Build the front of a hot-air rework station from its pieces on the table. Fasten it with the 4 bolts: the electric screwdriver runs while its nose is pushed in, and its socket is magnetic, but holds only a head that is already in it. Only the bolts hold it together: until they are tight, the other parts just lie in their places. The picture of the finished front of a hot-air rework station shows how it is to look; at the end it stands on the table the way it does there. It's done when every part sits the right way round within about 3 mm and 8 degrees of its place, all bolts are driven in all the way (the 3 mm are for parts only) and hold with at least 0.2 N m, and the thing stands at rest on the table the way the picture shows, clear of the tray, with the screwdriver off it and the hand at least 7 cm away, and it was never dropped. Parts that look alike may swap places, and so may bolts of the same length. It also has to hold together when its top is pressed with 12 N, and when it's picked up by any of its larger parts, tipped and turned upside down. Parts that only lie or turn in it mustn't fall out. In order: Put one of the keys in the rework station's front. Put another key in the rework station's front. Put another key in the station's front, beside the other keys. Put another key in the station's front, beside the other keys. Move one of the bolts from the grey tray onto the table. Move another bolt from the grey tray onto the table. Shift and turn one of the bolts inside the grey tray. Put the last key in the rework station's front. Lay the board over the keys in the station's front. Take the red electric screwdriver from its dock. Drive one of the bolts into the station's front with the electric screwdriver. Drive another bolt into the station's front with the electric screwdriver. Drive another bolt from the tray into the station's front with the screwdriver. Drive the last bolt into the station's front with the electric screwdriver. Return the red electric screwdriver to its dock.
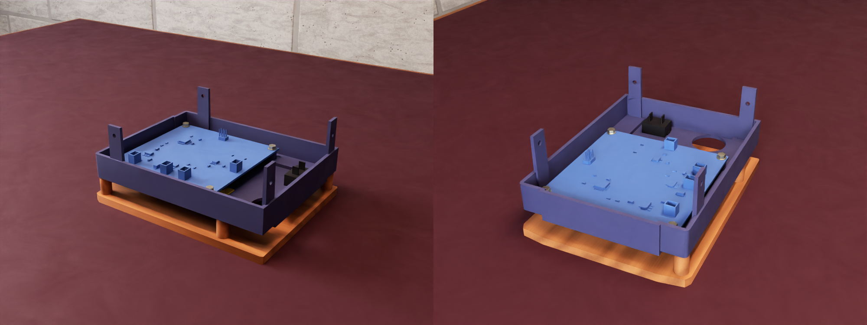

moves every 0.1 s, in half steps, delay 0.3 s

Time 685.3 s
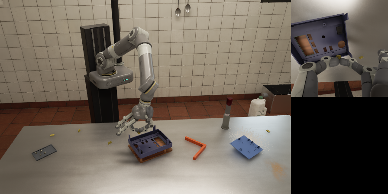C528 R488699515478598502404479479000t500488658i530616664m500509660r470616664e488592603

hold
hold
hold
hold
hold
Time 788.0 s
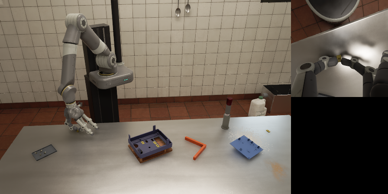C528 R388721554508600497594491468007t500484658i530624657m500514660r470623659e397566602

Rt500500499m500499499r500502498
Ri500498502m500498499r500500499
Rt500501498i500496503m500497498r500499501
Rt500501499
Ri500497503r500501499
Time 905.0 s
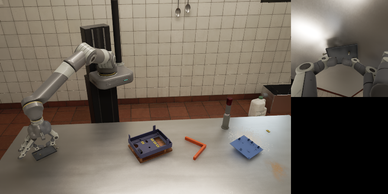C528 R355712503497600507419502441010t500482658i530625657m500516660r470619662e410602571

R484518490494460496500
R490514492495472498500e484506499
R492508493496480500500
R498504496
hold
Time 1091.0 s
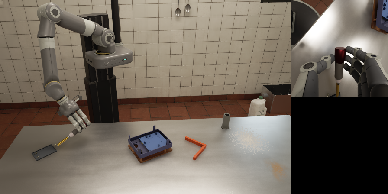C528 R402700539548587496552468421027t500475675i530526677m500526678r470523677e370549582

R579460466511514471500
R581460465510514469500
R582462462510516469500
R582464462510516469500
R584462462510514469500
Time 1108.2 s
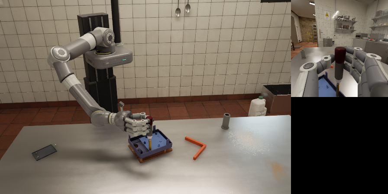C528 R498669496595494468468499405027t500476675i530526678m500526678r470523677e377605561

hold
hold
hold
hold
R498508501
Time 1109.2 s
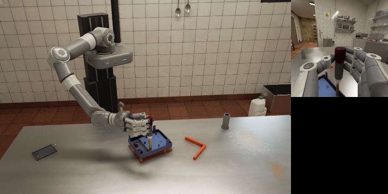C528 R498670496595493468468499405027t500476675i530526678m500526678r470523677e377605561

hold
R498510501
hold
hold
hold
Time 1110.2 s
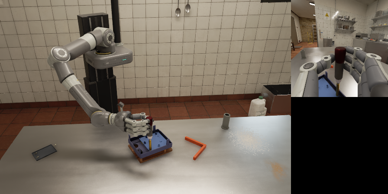C528 R498670496595493468468499405027t500476675i530526678m500526678r470523677e377605561

R500510500
hold
hold
R498510501
hold
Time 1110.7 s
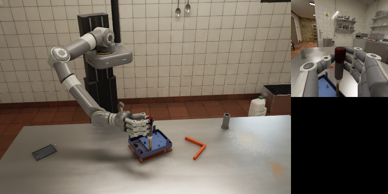C528 R498670496595493468468499405027t500476675i530526678m500526678r470523677e377605561

hold
hold
R498512501
hold
hold
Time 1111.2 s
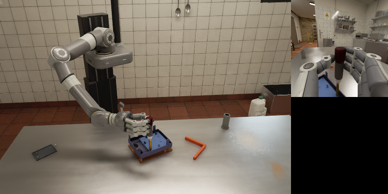C528 R498670496595493468468499405027t500476675i530527678m500526678r470523677e377605561

hold
hold
R500514500
hold
hold
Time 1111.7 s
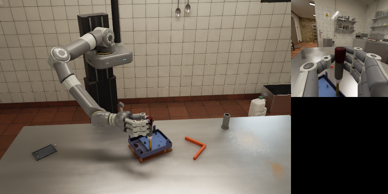C528 R498670496595493468468499405027t500476675i530527678m500526678r470523677e377605561

hold
hold
R498512501
R498510501
R500508500
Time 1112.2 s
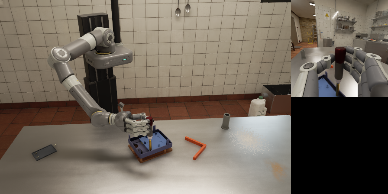C528 R498670496595493468468499405027t500476675i530527678m500526678r470523677e378605561

R500506500
hold
R498506501
hold
hold
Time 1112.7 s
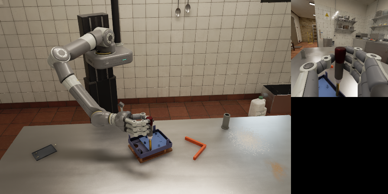C528 R498670496595493468468499405027t500476675i530527678m500526678r470523677e377605561

R500508500
hold
hold
hold
hold
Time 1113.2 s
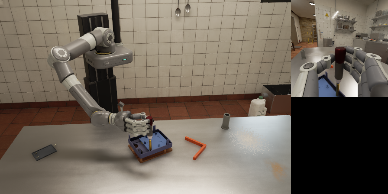C528 R498670496595493468468499405027t500476675i530527678m500526678r470523677e377605561

hold
hold
hold
hold
hold
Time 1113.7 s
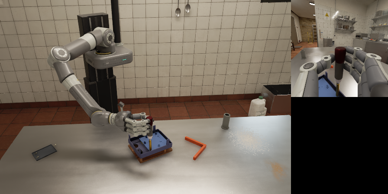C528 R498670496595493468468499405027t500476675i530527678m500526678r470523677e377605561

hold
hold
hold
hold
hold
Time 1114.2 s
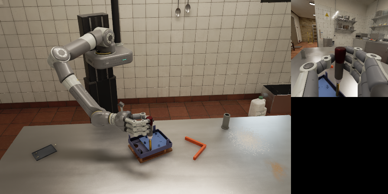C528 R498670496595493468468499405027t500476675i530527678m500526678r470523677e377605561

hold
hold
R498510501
R498512501
R500514500
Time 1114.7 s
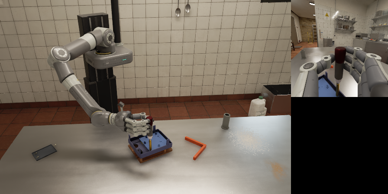C528 R498670496595493468468499405027t500476675i530527678m500526678r470523677e377605561

R500514500r500486496
hold
R498516501
Rm500483495
hold
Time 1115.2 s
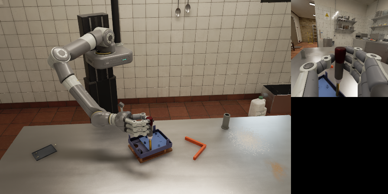C528 R498670496595493468468499405027t500476675i530527678m500526678r470523677e378605561

hold
Rr500486495
R498516501
hold
hold
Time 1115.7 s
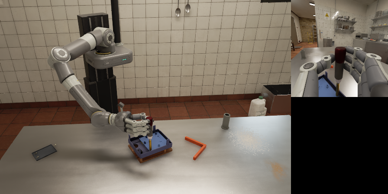C528 R498670496595493468468499405027t500476675i530527678m500526678r470523677e378606561

hold
hold
hold
R498514501
R498512501i500485495
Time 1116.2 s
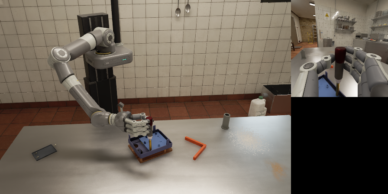C528 R498670496595493468468499405027t500476675i530527678m500526678r470523677e378606561

R500508500
R501506502
hold
hold
hold
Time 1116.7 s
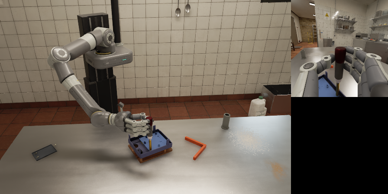C528 R498670496595493468468500405027t500476675i530527678m500526678r470523677e377605561

hold
hold
hold
hold
hold
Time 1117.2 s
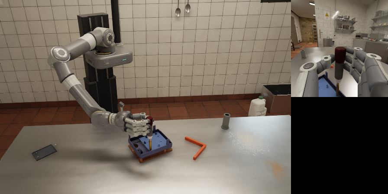C528 R498670496595493468468499405027t500476675i530527678m500526678r470523677e377605561

hold
hold
Rt500527488
hold
hold
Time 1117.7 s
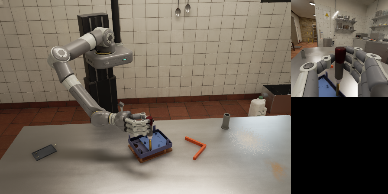C528 R498670496595493468468499405027t500476675i530527678m500526678r470523677e377605561

hold
hold
hold
hold
hold
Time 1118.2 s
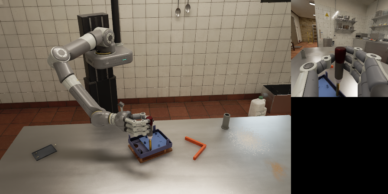C528 R498670496595493468468499405027t500476675i530527678m500526678r470523677e377605561

hold
hold
R500510500
R498514501
R498516501
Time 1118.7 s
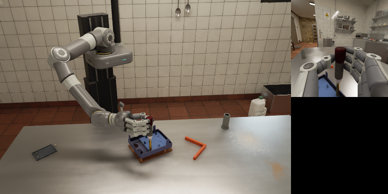C528 R498670496595493468468499405027t500476675i530527678m500526678r470523677e377605561

hold
R500516500
hold
hold
R498518501
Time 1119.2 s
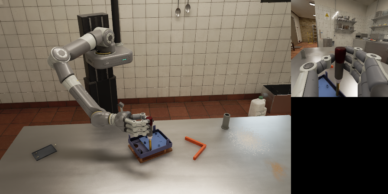C528 R498670496595493468468499405027t500476675i530527678m500526678r470523677e378606561

hold
hold
Rt500528488i500484495m500484495r500486496
hold
hold
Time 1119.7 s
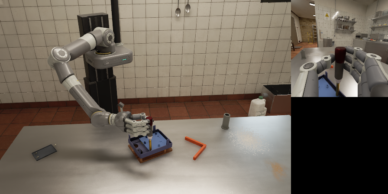C528 R498670496595493468468499405027t500476675i530527678m500526678r470523677e378606561

hold
hold
hold
R499516503
R499514503
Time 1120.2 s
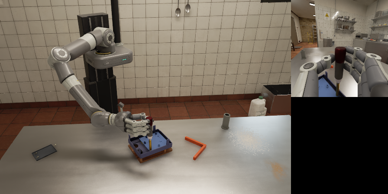C528 R498670496595493468468499405027t500476675i530527678m500526678r470523677e378606561

R500510500
R500508500
hold
hold
Rr500486495
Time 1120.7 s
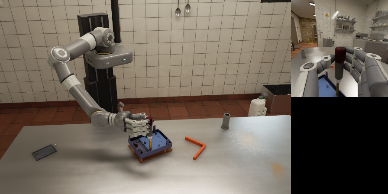C528 R498670496595493468468499405027t500476675i530527678m500526678r470523677e377605561

hold
hold
hold
hold
hold
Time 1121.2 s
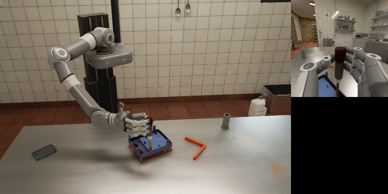C528 R498670496595493468468499405027t500476675i530527678m500526678r470523677e377605561

hold
hold
hold
hold
hold
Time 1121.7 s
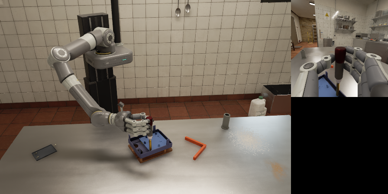C528 R498670496595493468468499405027t500476675i530527678m500526678r470523677e377605561

hold
hold
hold
hold
hold
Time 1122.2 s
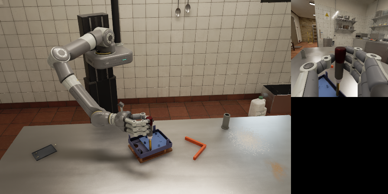C528 R498670496595493468468499405027t500476675i530527678m500526678r470523677e377605561

hold
hold
hold
R500512500
R500514500
